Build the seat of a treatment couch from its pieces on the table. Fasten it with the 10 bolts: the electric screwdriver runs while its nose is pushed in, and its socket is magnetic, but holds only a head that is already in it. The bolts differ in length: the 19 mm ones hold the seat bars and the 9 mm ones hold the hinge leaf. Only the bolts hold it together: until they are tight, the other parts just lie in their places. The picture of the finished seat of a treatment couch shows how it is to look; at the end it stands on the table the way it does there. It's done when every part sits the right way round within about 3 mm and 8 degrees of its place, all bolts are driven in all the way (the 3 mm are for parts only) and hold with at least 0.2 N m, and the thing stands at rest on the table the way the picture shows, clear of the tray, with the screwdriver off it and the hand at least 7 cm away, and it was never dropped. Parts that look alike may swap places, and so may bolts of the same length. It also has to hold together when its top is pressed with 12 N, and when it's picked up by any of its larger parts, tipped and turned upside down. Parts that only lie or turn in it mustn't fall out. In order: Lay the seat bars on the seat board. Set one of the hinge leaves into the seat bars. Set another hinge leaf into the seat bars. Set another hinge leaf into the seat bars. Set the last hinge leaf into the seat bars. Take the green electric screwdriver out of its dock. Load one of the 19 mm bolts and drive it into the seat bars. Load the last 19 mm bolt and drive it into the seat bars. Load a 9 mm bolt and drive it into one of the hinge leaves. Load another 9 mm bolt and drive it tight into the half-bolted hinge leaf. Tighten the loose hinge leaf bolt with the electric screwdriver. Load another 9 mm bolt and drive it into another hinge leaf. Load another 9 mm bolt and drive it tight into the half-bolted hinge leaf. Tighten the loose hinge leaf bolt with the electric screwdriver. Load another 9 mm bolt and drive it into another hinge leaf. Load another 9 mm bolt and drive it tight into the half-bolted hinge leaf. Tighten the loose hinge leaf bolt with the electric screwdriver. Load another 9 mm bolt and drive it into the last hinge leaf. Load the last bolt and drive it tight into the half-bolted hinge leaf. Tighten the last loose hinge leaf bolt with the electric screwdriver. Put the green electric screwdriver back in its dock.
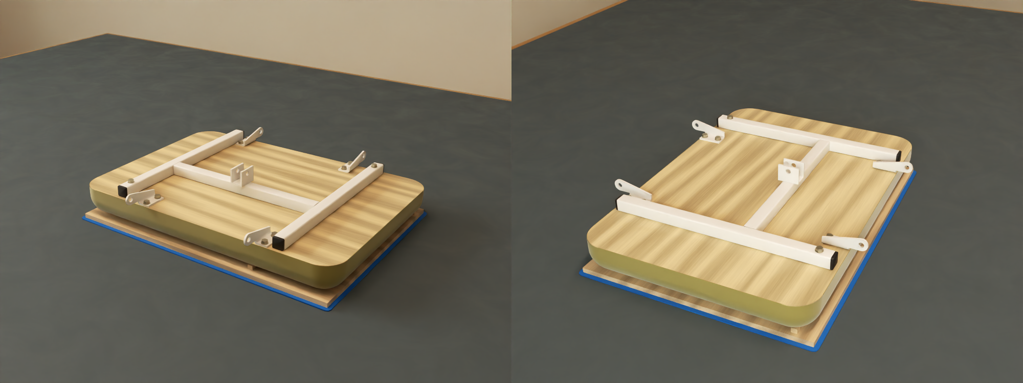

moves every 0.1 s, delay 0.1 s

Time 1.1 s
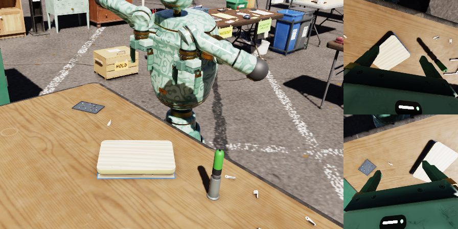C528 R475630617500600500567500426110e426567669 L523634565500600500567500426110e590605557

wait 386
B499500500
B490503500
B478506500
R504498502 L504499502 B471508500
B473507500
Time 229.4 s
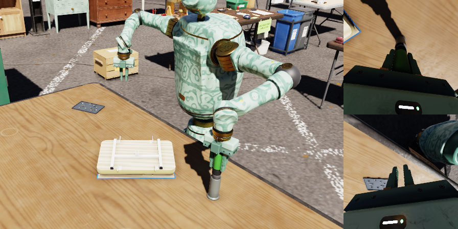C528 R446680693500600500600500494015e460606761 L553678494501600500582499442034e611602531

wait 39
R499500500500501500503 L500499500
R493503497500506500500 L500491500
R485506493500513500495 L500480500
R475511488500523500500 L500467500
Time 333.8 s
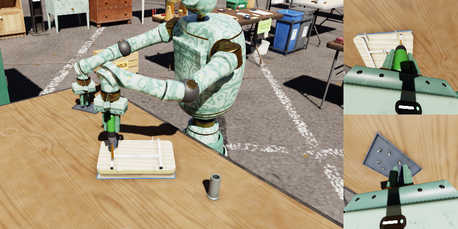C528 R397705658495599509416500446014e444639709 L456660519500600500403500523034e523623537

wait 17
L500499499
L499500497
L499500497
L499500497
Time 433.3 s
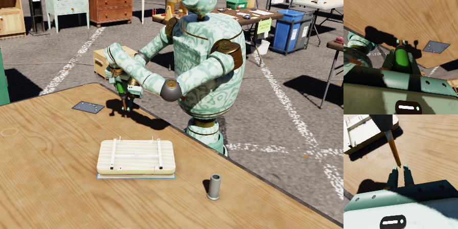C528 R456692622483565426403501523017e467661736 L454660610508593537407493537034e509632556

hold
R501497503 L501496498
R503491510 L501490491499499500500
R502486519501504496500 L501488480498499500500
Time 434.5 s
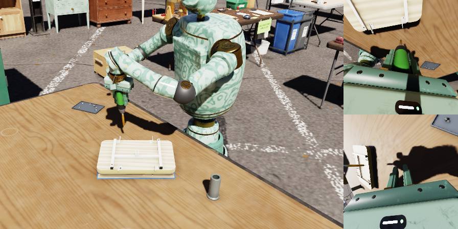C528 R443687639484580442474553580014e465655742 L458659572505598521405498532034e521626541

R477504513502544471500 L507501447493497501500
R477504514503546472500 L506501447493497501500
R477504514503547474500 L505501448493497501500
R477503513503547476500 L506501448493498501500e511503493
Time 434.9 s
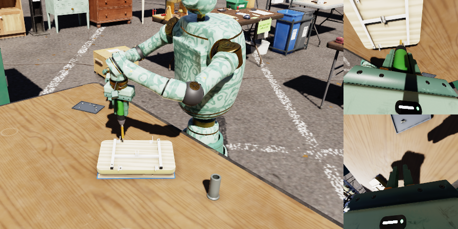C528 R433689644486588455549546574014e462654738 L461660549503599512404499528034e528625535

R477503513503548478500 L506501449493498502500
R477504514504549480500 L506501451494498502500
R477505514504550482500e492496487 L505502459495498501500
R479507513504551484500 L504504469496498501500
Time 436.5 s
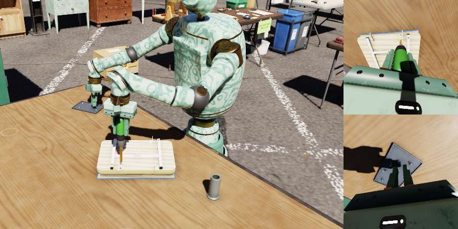C528 R409705659491600496544500410014e453652722 L464664520500600500403500524034e533627532

hold
hold
hold
hold
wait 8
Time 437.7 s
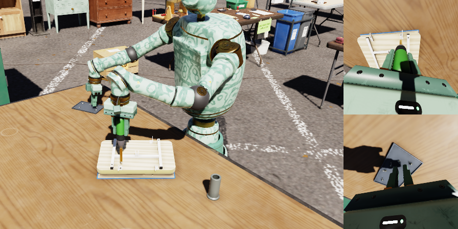C528 R409705659491600496545500410014e453652722 L464664520500600500403500524034e533627532

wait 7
L500499500
L500501499
L500502498
L500502497
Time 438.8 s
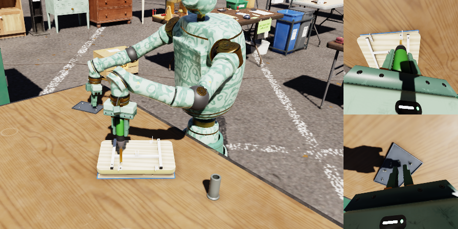C528 R409705659491600496545500410014e453652722 L464665520500600500403500523034e533628532

L500501498
L500501499
L500501500
hold
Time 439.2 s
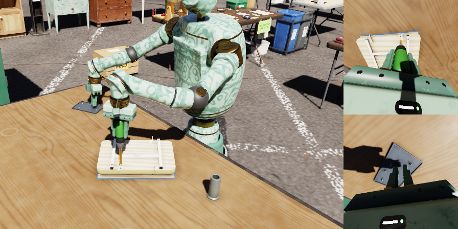C528 R409705659491600496545500410014e453652722 L464666519500600500403500523034e532628533

L501500501
L501500501
hold
L500499500
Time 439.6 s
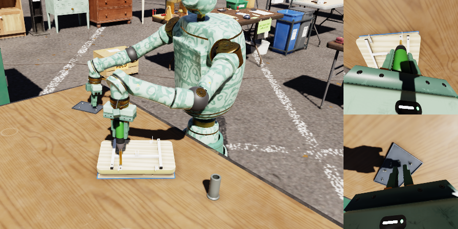C528 R409705659491600496545500410014e453652722 L464667519500600500403500524034e532629533

L500499500
hold
L501499501
L501500501
hold
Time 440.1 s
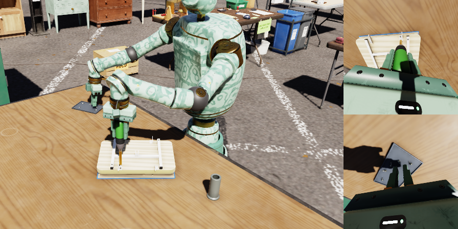C528 R409705659491600496545500410014e453652722 L463667519500600500403500524034e532629533

hold
hold
L501499500
L501500500
hold
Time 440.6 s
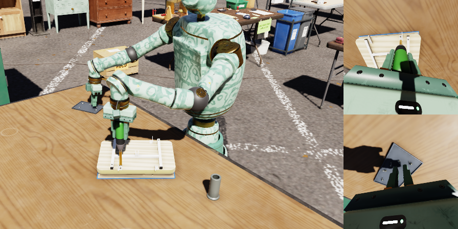C528 R409705659491600496545500410014e453652722 L464667519500600500403500524034e533629533

L500500500
hold
L501500501
L501499501
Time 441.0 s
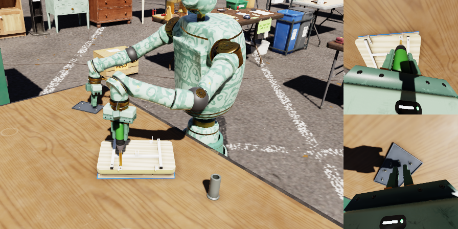C528 R409705659491600496545500410014e453652722 L464668519500600500403500524034e532630533

hold
L500499500
hold
L501500501
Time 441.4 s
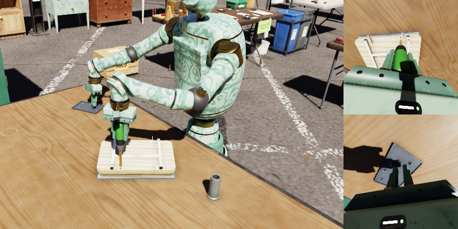C528 R409705659491600496545500410014e453652722 L464668519500600500403500523034e533630533

hold
hold
L500500500
hold
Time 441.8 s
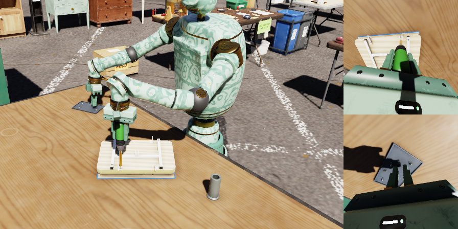C528 R409705659491600496545500410014e453652722 L464669519500600500403500524034e533630533

L501498500
hold
hold
hold
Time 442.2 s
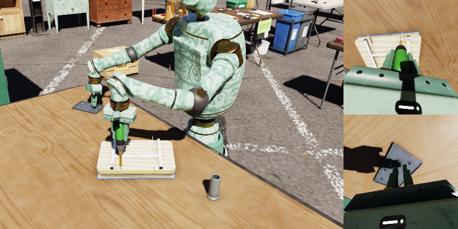C528 R409705659491600496545500410014e453652722 L464669519500600500403500524034e533630533

L500499501
hold
hold
hold
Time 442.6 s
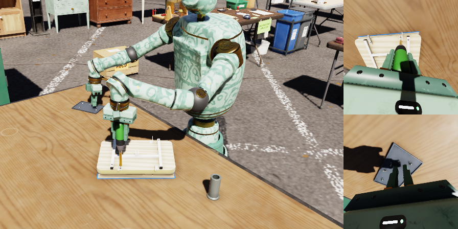C528 R409705659491600496545500410014e453652722 L464669519500600500403500524034e533630533

L501500500
L501501500
L501502500
L500503500
L500504500
L500504500
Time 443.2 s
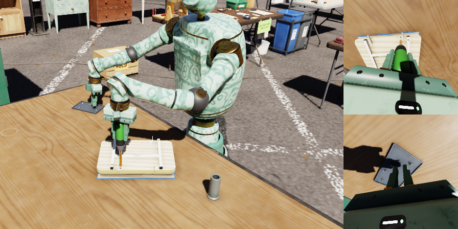C528 R409705659491599496545500410014e453652722 L464669519500600500403500523034e533630533

hold
L501503500
hold
L501504501
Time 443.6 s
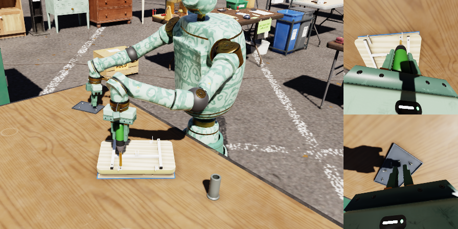C528 R409705659491599496545500410014e453652722 L464669519500600500403500523034e532630533

hold
hold
L500503501
L500503500
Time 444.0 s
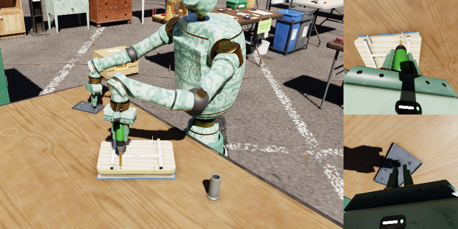C528 R409705659491599496545500410014e453652722 L464669519500600500403500523034e533630533

hold
hold
L501504500
hold
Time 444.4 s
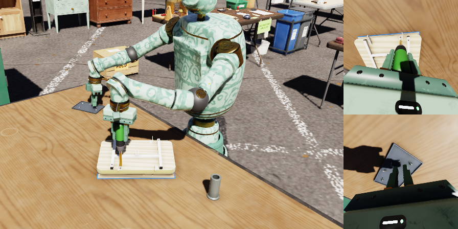C528 R409705659491599496545500410014e453652722 L464669519500600500403500523034e532630533

hold
hold
L501503501
hold
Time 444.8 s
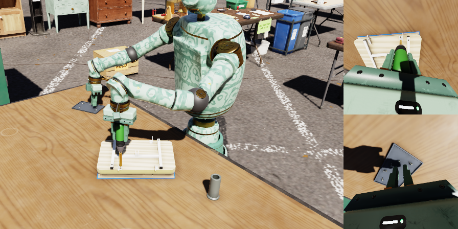C528 R409705659491599496545500410014e453652722 L464670519500600500403500523034e533631533

L500504501
L500504500
hold
hold
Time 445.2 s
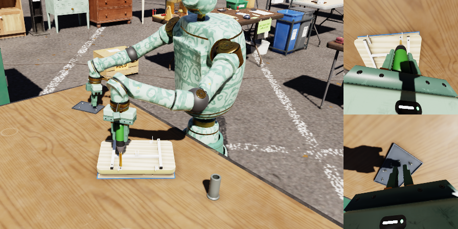C528 R409705659491599496545500410014e453652722 L464670519500600500403500523034e533631533

L501503500
hold
hold
L501504500
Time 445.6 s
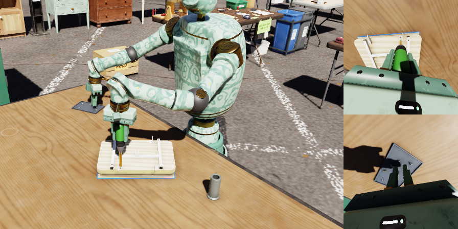C528 R409705659491599496545500410014e453652722 L464670519500600500403500523034e533631533

hold
hold
hold
hold
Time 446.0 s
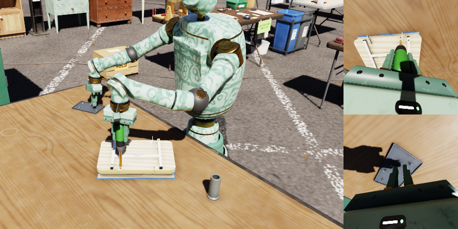C528 R409705659491599496545500410014e453652722 L464670519500600500403500523034e533631533

hold
hold
hold
L500504500
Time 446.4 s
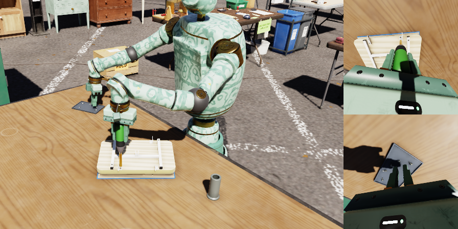C528 R409705659491599496545500410014e453652722 L464670519500600500403500523034e533631533

hold
hold
hold
hold
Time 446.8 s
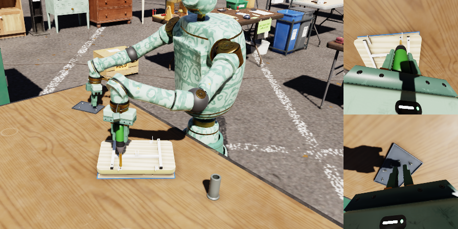C528 R409705659491599496545500410014e453652722 L464670519500600500403500524034e532631534

hold
hold
hold
L501501500
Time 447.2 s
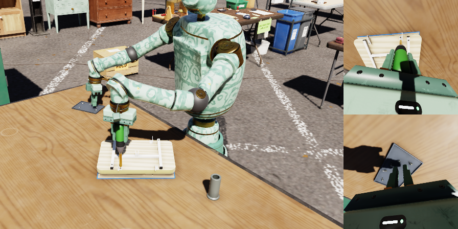C528 R409705659491599496545500410014e453652722 L464670519500600500403500523034e533631534

L501496500
L501491500
L501487500
L501485498
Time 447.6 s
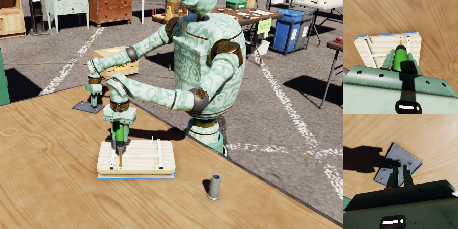C528 R409705659491600496545500410014e453652722 L464669519500600500403500524034e533630533

L503490495
L503495494
hold
hold
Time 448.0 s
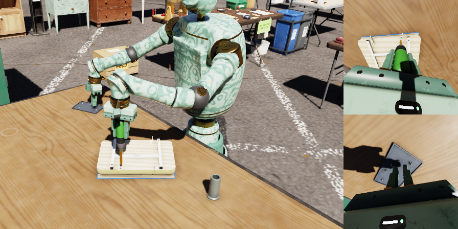C528 R409705659491600496545500410014e453652722 L464665517500600500403500524034e533628532

hold
hold
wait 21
L500499500
L500499498
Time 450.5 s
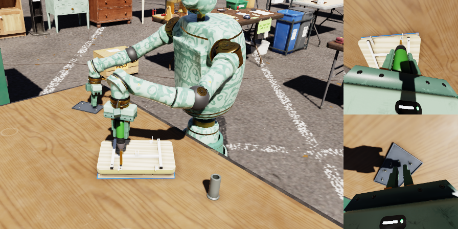C528 R409705659491600496545500410014e453652722 L464665517500600500403500524034e533628532

L500500496
L499500495
L499501496
L500502498
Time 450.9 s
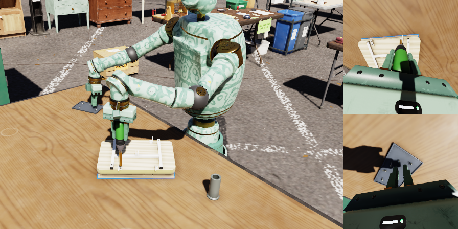C528 R409705659491600496545500410014e453652722 L464666515500600500403500523034e532628533

L501503500
L501502501
L500501501
hold
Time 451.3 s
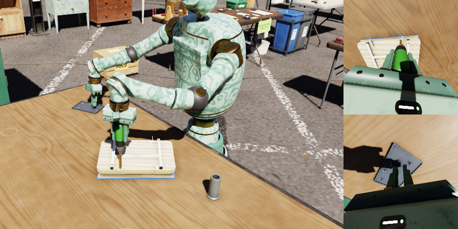C528 R409705659491600496545500410014e453652722 L464667515500600500403500524034e532628533

L500500500
L501500500
L501500501
hold
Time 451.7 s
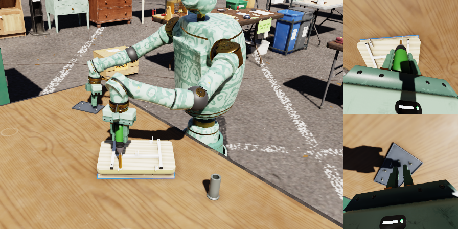C528 R409705659491600496545500410014e453652722 L464668515500600500403500524034e532629533

L501499501
L501500500
L501501500
L500501500
hold
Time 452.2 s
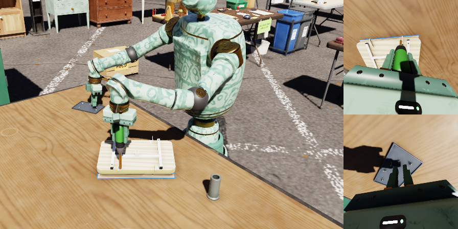C528 R409705659491600496545500410014e453652722 L464668515500600500403500523034e532629533

L501502501
hold
L501502501
L500503500
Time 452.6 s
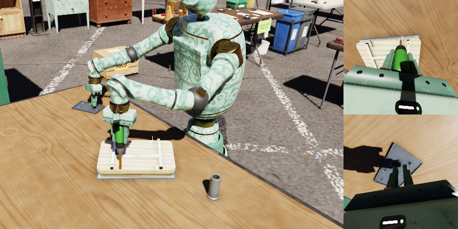C528 R409705659491599496545500410014e453652722 L464669515500600499403500524034e532630533

hold
L500503500
hold
hold
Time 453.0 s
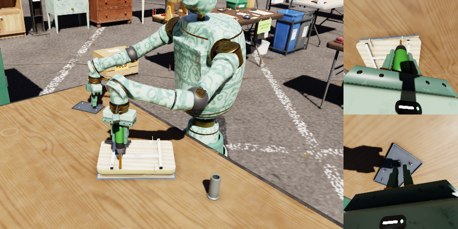C528 R409705659491599496545500410014e453652722 L464669515500600500403500524034e532630533

hold
L501503500
hold
hold
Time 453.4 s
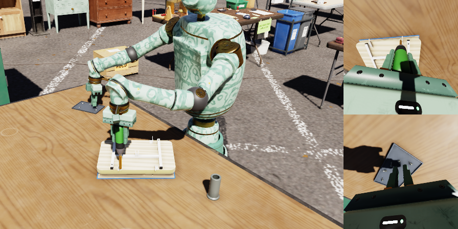C528 R409705659491599496545500410014e453652722 L464670515500600500403500524034e532630533

hold
L500502501
hold
hold
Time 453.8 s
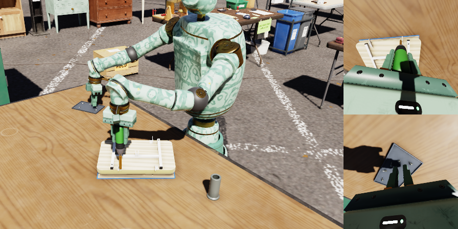C528 R409705659491599496545500410014e453652722 L464670515500600500403500523034e532630533

L500503500
hold
hold
hold
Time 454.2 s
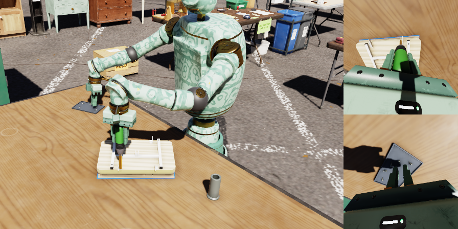C528 R409705659491599496545500410014e453652722 L464670515500600500403500524034e532630534

hold
hold
hold
L501503500
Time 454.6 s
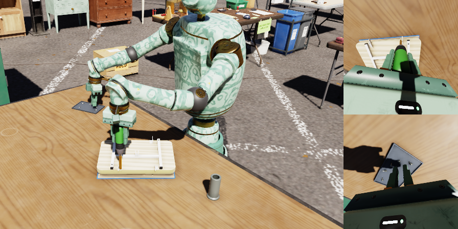C528 R409705659491599496545500410014e453652722 L464670515500600500403500524034e532630534

hold
hold
hold
hold
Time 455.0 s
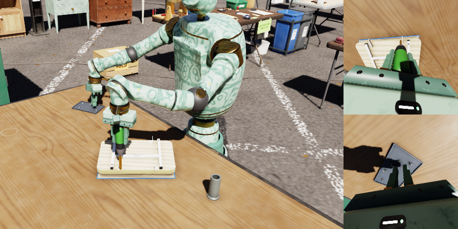C528 R409705659491599496545500410014e453652722 L464670515500600500403500523034e532630533

hold
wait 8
L501501500
L501496500
L500491501
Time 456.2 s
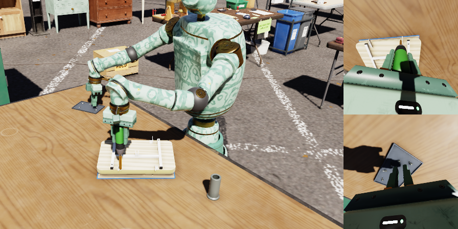C528 R409705659491599496545500410014e453652722 L464670515500600500403500524034e532630533

L501488501
L501485503
L502490506
L502495506
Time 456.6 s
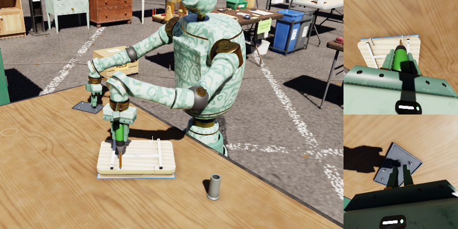C528 R409705659491600496545500410014e453652722 L464666516500600500403500523034e532628533

L502498504
hold
hold
L500498501
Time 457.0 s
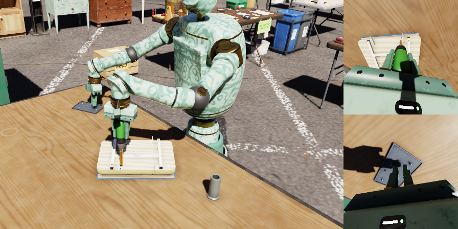C528 R409705659491600496545500410014e453652722 L465665517500600500403500524034e533628532

hold
hold
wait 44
R501500501500500500497
R501502501500500500507
